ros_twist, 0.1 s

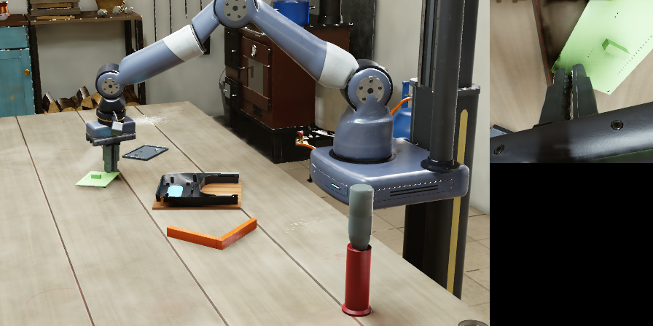R 641 -218 26, 3 -15 -99, 97 25 -1, 6. Base. Camera 966 1583 604, -34 -89 -30, -94 35 -1

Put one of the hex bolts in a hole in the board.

twist: {linear: {x: -0.002, y: -0.004, z: -0.011}, angular: {x: 0.00, y: 0.00, z: 0.00}}
gripper: {position: 0.006}
cmd_vel: {linear: {x: 0.000, y: 0.000}, angular: {z: 0.00}}
